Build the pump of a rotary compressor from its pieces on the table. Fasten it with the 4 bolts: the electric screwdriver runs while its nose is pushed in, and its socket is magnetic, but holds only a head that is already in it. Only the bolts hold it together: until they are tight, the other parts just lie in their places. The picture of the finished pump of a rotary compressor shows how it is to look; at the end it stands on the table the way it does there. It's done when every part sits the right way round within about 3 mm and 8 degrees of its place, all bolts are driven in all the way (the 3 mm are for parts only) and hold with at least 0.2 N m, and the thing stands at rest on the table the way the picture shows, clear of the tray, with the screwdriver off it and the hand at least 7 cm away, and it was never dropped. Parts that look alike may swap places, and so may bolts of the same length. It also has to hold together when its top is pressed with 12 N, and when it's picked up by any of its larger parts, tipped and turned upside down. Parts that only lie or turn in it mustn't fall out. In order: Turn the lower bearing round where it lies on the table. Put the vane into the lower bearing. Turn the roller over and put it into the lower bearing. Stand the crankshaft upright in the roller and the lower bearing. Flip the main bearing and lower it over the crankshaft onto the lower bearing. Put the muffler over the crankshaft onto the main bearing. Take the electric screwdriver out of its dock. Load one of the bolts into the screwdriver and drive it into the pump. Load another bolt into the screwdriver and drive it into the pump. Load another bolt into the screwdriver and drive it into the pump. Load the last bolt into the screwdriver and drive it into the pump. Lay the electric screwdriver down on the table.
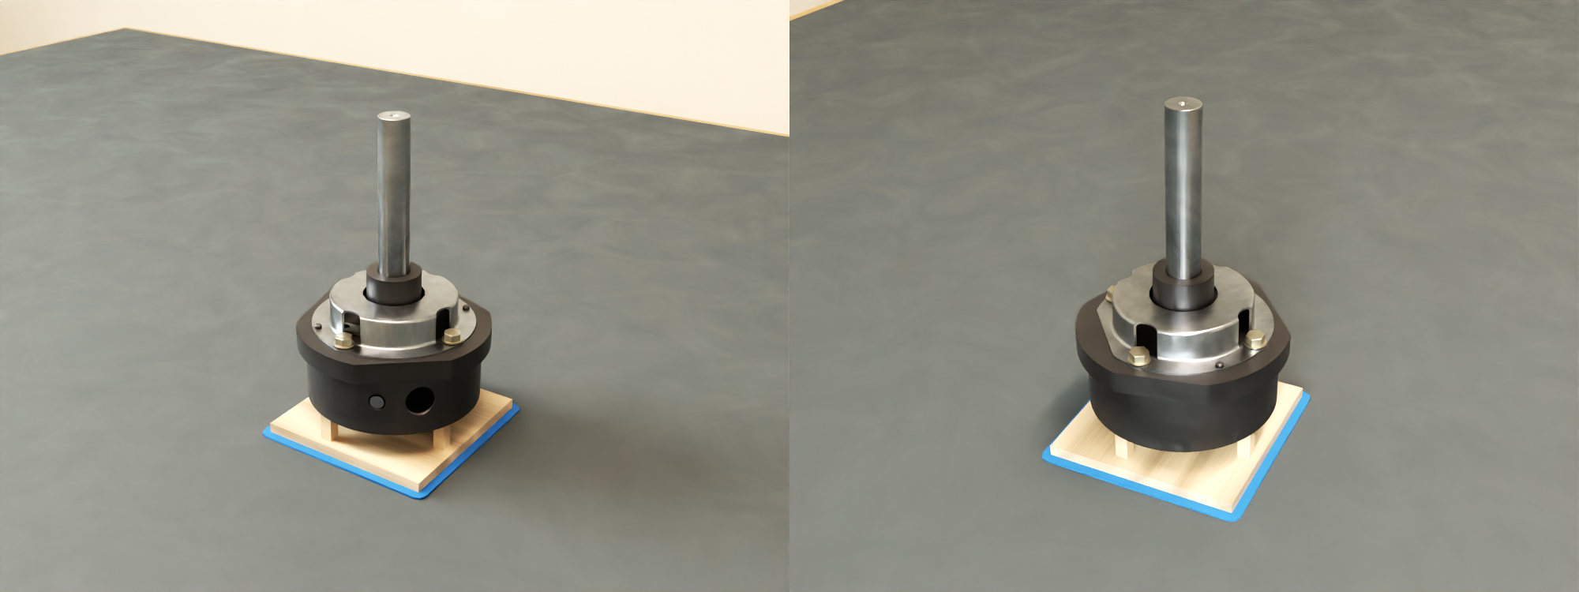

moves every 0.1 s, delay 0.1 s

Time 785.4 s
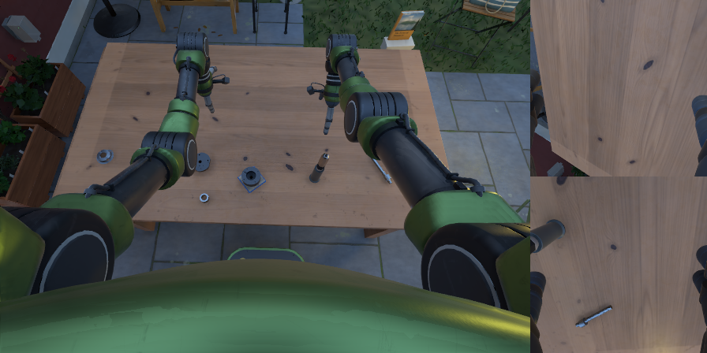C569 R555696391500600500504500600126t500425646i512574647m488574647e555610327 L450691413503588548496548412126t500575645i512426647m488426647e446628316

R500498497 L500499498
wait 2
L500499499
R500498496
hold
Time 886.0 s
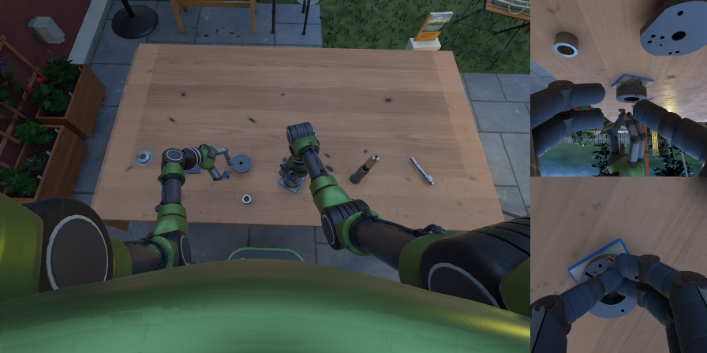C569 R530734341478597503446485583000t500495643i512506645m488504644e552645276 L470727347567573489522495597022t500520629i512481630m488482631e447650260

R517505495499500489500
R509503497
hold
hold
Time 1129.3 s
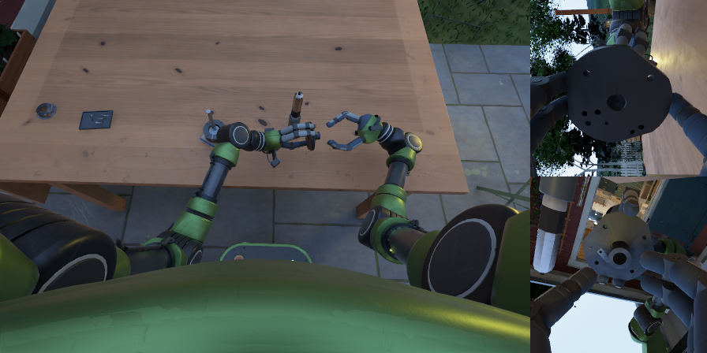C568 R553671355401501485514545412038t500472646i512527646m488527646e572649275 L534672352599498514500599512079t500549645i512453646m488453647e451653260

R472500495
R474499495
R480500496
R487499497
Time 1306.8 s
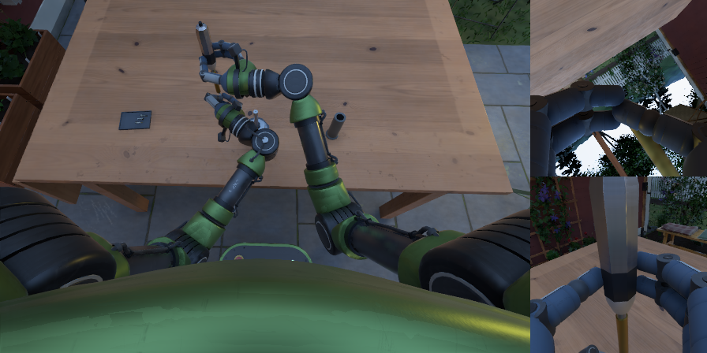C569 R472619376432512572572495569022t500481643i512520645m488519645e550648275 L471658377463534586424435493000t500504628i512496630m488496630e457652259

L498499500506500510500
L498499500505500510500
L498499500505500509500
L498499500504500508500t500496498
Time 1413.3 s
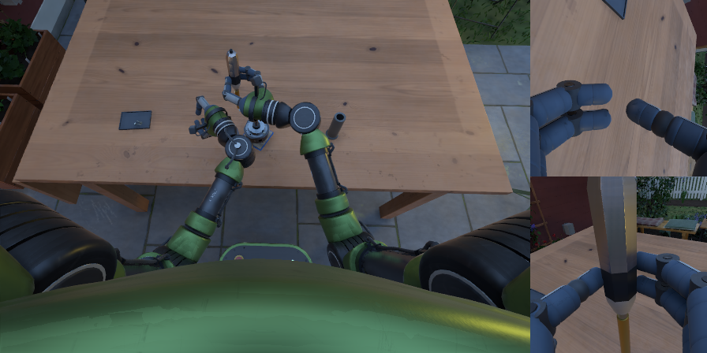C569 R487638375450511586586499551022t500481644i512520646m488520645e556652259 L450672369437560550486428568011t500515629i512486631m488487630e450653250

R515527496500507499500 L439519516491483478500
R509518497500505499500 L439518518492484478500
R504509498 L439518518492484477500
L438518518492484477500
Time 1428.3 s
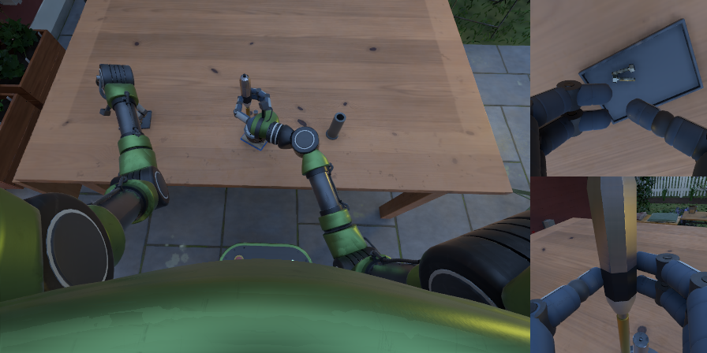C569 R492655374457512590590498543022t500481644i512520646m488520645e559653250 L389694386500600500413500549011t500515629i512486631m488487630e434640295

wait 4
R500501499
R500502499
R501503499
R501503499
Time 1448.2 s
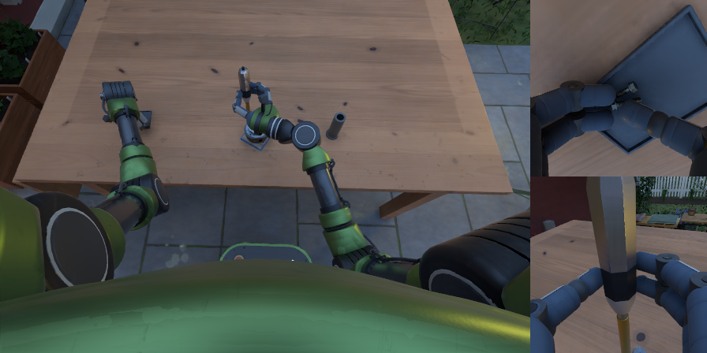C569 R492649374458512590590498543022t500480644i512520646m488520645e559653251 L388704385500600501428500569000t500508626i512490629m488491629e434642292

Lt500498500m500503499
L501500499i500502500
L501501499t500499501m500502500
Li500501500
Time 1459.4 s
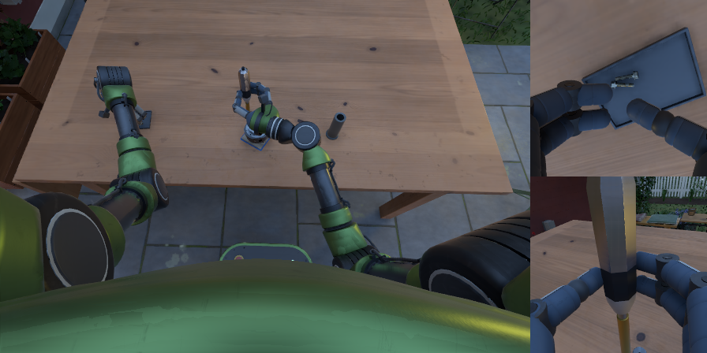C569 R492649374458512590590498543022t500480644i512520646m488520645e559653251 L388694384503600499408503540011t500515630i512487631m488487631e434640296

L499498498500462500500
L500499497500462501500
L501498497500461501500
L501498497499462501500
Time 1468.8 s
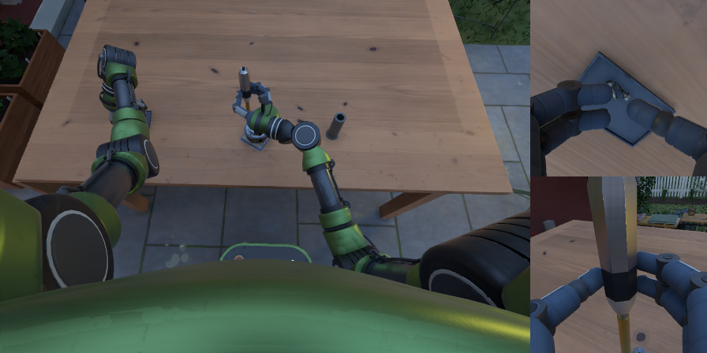C569 R492649374458512590590498543022t500481643i512520646m488520646e559653250 L388694381501600500420501440011t500515630i512487631m488487631e430629310

L501514500500499500500
L501520500
L501521500
L501520500
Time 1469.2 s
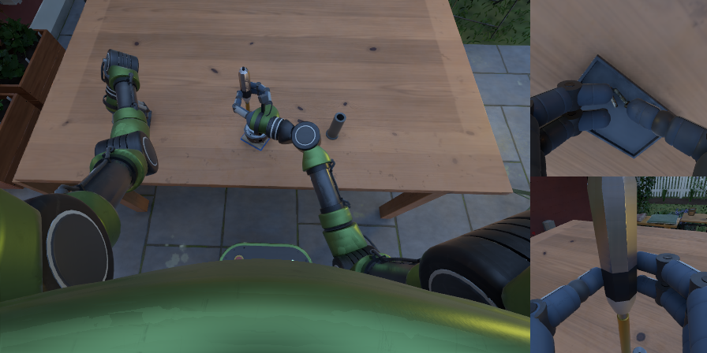C569 R492649374458512590590498543022t500481643i512520646m488520646e559653250 L388700382501600500420500440011t500515630i512487631m488487631e430627312

L501514499
L501509499
hold
hold
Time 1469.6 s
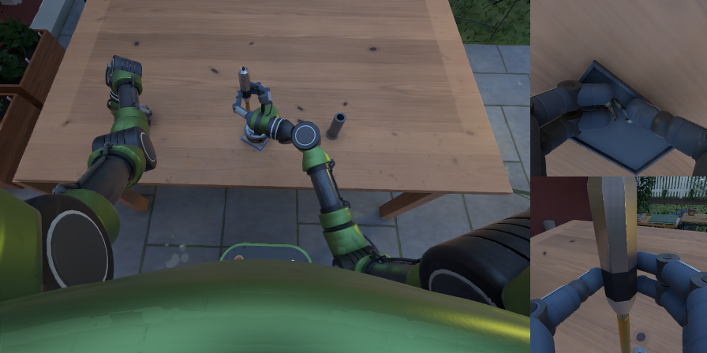C569 R492649374458512590590498543022t500481643i512520646m488520646e559653250 L388704382501600500420501440010t500514629i512487631m488487631e429626313

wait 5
L501501498
Rt500523490 Lt500502502
hold
L501501498t500501501i500501500m500501500
Lt500498499i500502499m500503499
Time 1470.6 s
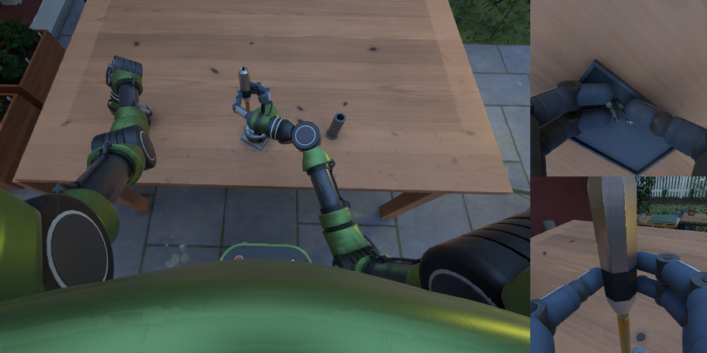C569 R492649374458512590590498543022t500481643i512520646m488520646e559653250 L388704382500600500420500440010t500514629i512487631m488487631e429625314

Lt500496498i500504498m500504498
L501501497t500494497i500505498m500505498
Li500505498m500504498
L501500498t500496499m500503499
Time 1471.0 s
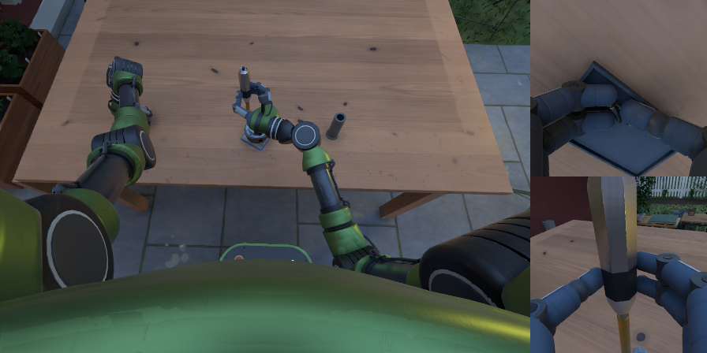C569 R484649373458512590590498543022t500481643i512520646m488520646e551653250 L380705381501600500420500440001t500509627i512491629m488491629e421625313

Lt500499500i500502500
L501500499t500498500i500502500m500502500
Li500502499
L500501498t500497499i500503499m500503499
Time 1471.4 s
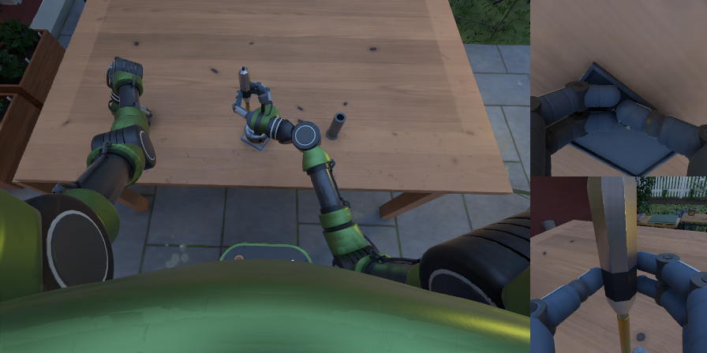C569 R492649374458512590590498543022t500481643i512520646m488520646e559653250 L388705382501600500420501440000t500507626i512493629m488493629e429625314

Li500503499
hold
L501501498i500503499
Lm500504499
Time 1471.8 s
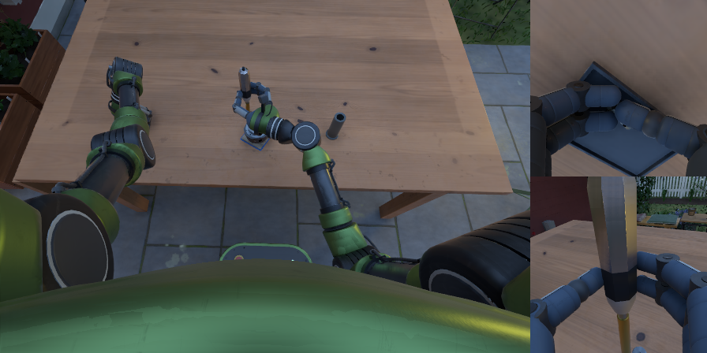C569 R492649374458512590590498543022t500481643i512520646m488520646e559653251 L388705382501600500420501440000t500506626i512493629m488493629e429625314

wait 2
Li500503499
Lt500498499i500502499m500503499
L500500498t500501501i500500501m500501500
L500496498t500507503i500495502m500495502
L500490499t500506503i500496501m500497501
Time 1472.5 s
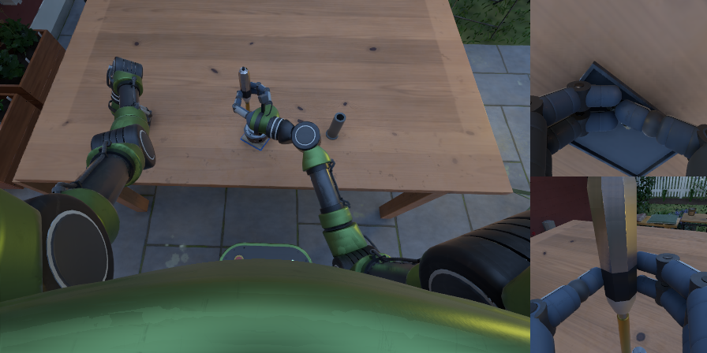C569 R492649374457512590590498543022t500481643i512520646m488520646e559653251 L388705382501600500420501440000t500506626i512493629m488493629e429625314

L501480499t500508503i500493501m500493501
L501471499i500496500m500496500
L501469499t500502500
L501473499
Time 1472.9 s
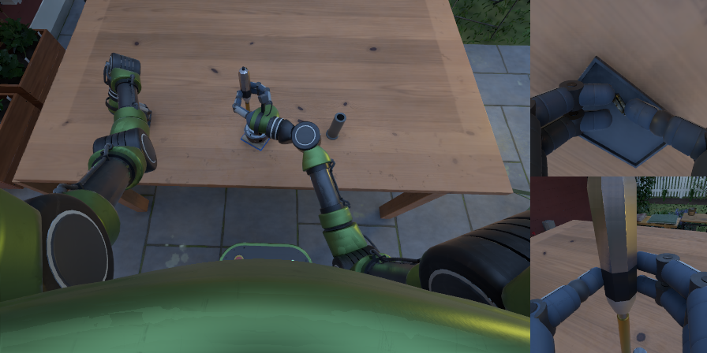C569 R484649373458512590590497543022t500481643i512520646m488520646e551653250 L380700381501600500420501440010t500514630i512487630m488487630e422626311

L501482499
L501490499
hold
hold
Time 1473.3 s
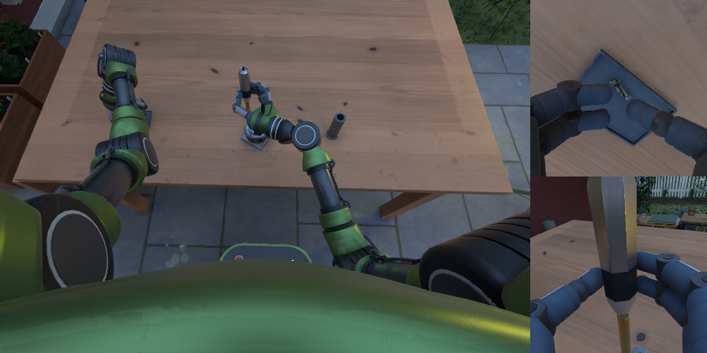C569 R492649374457512590590498543022t500481643i512520646m488520646e559653251 L388693382501600500420501440011t500515629i512487630m488487630e430628311

hold
hold
Rm500479492
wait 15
Ri500479491m500479491
hold
hold
hold
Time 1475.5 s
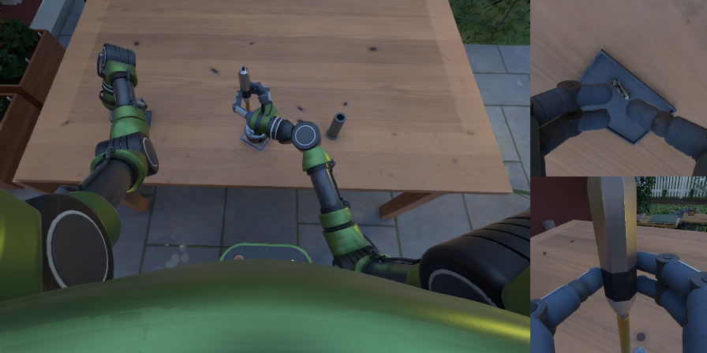C569 R492649374458512590590498543022t500481644i512520646m488520645e559653250 L388693382501600500420501440011t500515629i512487630m488487630e430628311

hold
Ri500479492
hold
hold
hold
hold
hold
hold
hold
hold
hold
hold
hold
hold
hold
hold
hold
hold
hold
hold
hold
hold
hold
hold
hold
hold
hold
hold
hold
hold
hold
hold
hold
hold
hold
hold
hold
hold
hold
hold
hold
hold
hold
hold
hold
hold
hold
hold
hold
hold
hold
hold
hold
hold
hold
hold
hold
Rt500523490
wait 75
L500502499500501501500
L500506499500502501500
L500513498500503500500
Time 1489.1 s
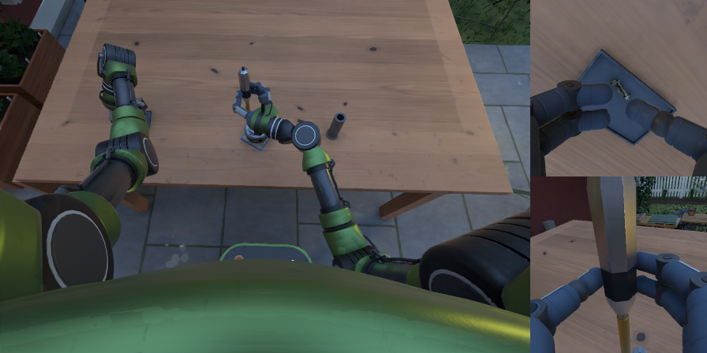C569 R492649374458512590590498543022t500481644i512520646m488520645e559653250 L388694382500600500420500440011t500515629i512487630m488487630e430628311

L500520498500504500500
L500523497
L500521498
L500516499501501500500
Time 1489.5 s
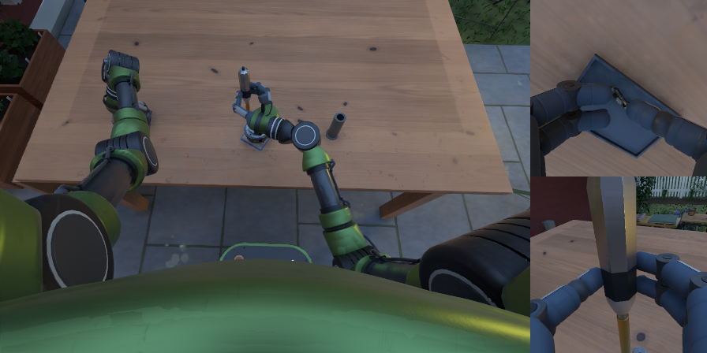C569 R492649374458512590590498543022t500481644i512520646m488520645e559653250 L387700382500600499418500443011t500515629i512487630m488487630e430627311

L501510499
hold
L501501498
Lt500501501
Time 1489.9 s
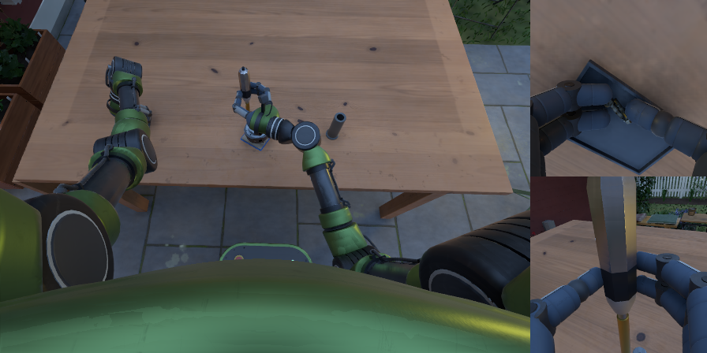C569 R492649374458512590590498543022t500481644i512520646m488520645e559653250 L387704382500600500417500444010t500514629i512487630m488487630e430627312

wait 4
L501501498t500502502
hold
hold
L501501498t500501501
Lt500499500i500502500m500501500
Lt500496498i500503499m500503499
L501501498500500500500t500494497i500505498m500505498
Lt500497499i500503499m500503499
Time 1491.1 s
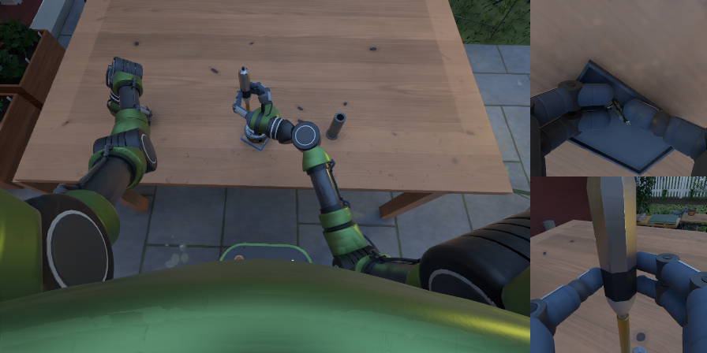C569 R492649374458512590590498543022t500481644i512520646m488520645e559653251 L387704382500600500417500444007t500512628i512488630m488487630e429626312

Lt500497499i500504499m500503499
L501499499t500497499i500503499m500503499
L501500499i500504499m500503499
L501501498t500499500i500502499m500501500
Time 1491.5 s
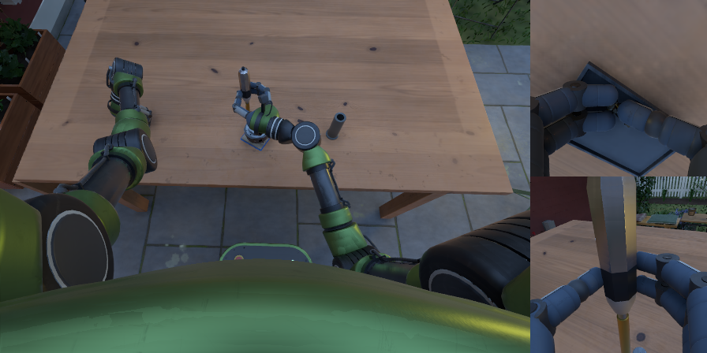C569 R484649373458512590590498543022t500481644i512520646m488520645e551653250 L379705381500600500417500444000t500507626i512491629m488492628e421626312

Lt500499500i500503499m500502500
Lt500498500
L500501498i500503499m500503499
Lt500498499m500503499
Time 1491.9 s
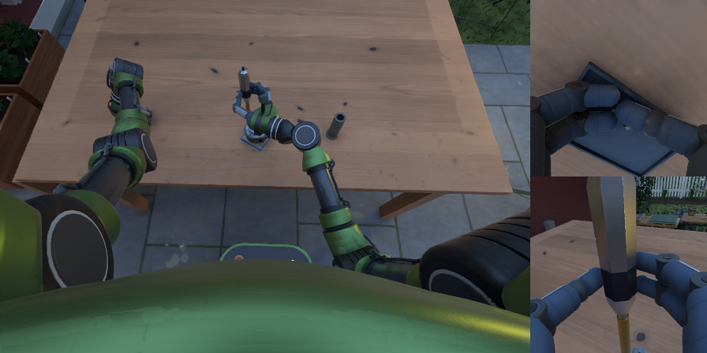C569 R492649374458512590590498543022t500481644i512520646m488520645e559653250 L387705382500600500417500444000t500506626i512492629m488492629e429626312

Lt500498499i500504499
hold
hold
hold
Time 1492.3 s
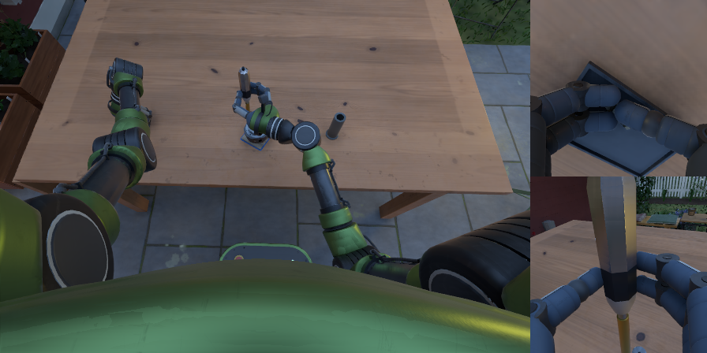C569 R492649374457512590590498543022t500481644i512520646m488520645e559653251 L387705382500600500417500444000t500506626i512493629m488492629e429626313

Lt500497499
hold
hold
hold
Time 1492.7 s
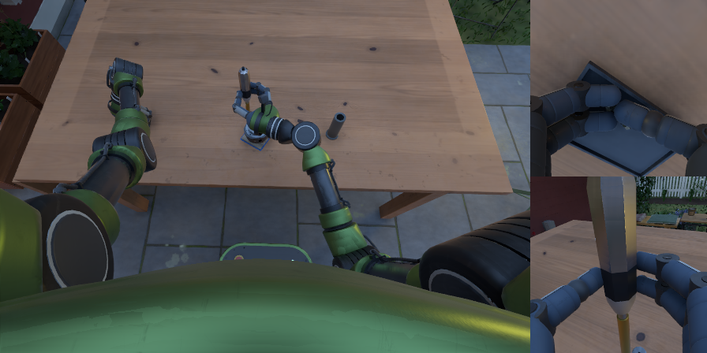C569 R492649374457512590590498543022t500481644i512520646m488520645e559653251 L387705382500600500417500443000t500506626i512493629m488492629e429626313

Lm500504499
hold
hold
hold
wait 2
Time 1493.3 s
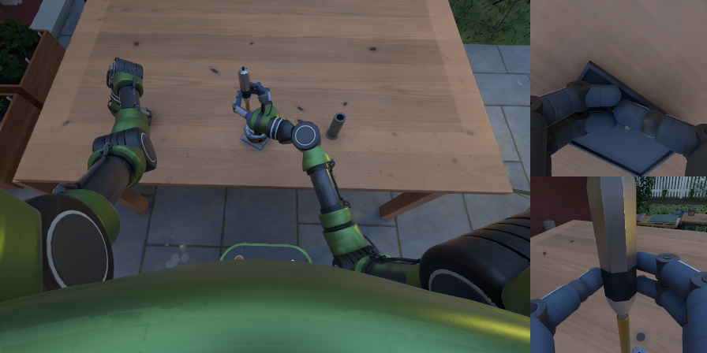C569 R492649374457512590590498543022t500481644i512520646m488520645e559653251 L387705382500600500417500444000t500506626i512493629m488492629e429626313

hold
hold
hold
hold
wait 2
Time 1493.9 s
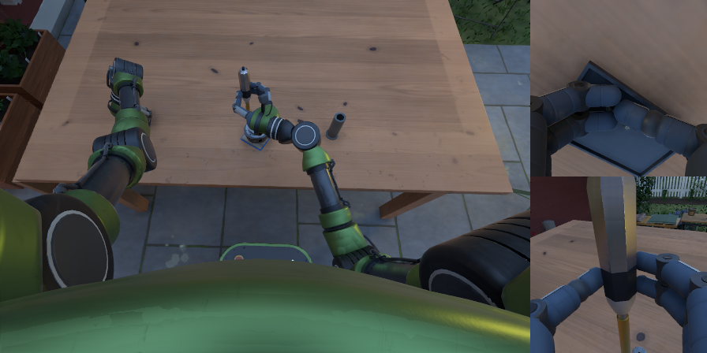C569 R492649374457512590590498543022t500481644i512520646m488520645e559653251 L387705382500600500417500444000t500506626i512493629m488492629e429626313

hold
hold
hold
hold
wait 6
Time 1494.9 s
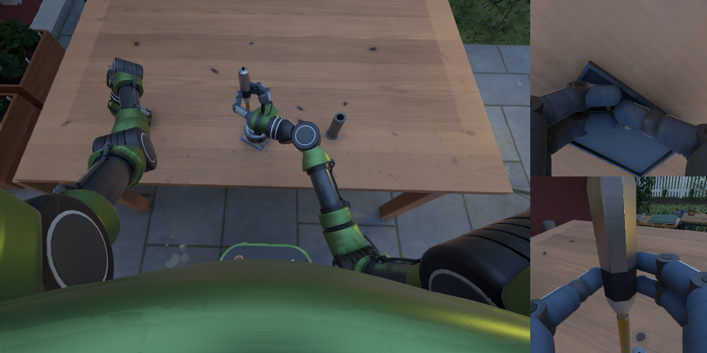C569 R492649374458512590590498543022t500481644i512520646m488520645e559653251 L387705382500600500417500444000t500506626i512493629m488492629e429626313

hold
hold
hold
hold
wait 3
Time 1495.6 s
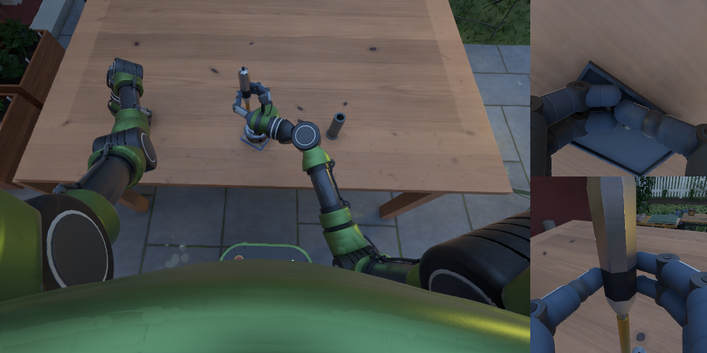C569 R492649374457512590590498543022t500481644i512520646m488520645e559653251 L387705382500600500417500444000t500506626i512493629m488492629e429626313

hold
hold
hold
hold
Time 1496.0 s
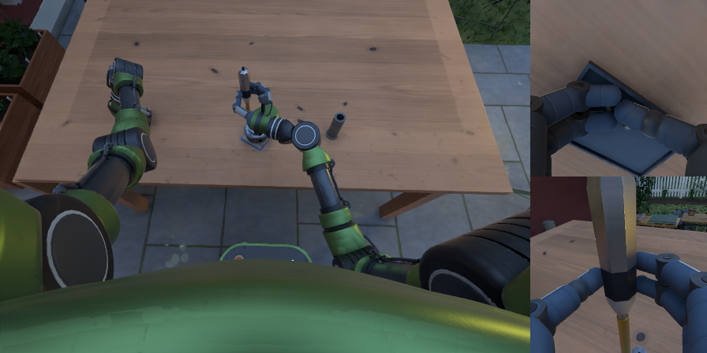C569 R492649374458512590590498543022t500481644i512520646m488520645e559653251 L387705382500600500417500444000t500506626i512493629m488492629e429626313

hold
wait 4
L501499498
R500497499 L502496499500501501500
R500494501501499500500 L504492500501502503500
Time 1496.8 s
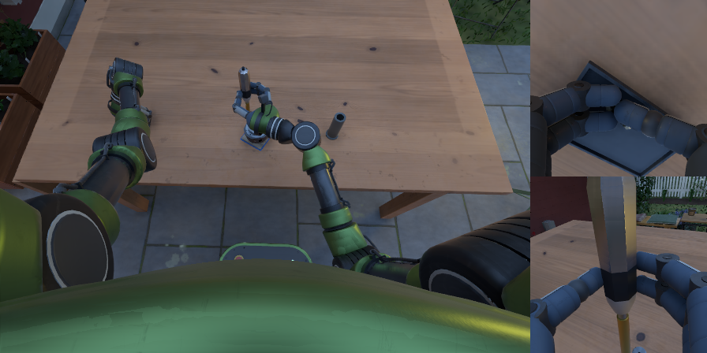C569 R492649374458512590590498543022t500481644i512520646m488520645e559653251 L387705382500600500417500444000t500506627i512493630m488492629e429626313

R499488504501497500500 L509488501503504506500
R498481509502496500500 L518484501505506510500i500503498
R495474512502494500500 L529481500508509515500t500499500i500501500m500502500
R492466515502492499500 L540480498511512520500t500500501i500499501
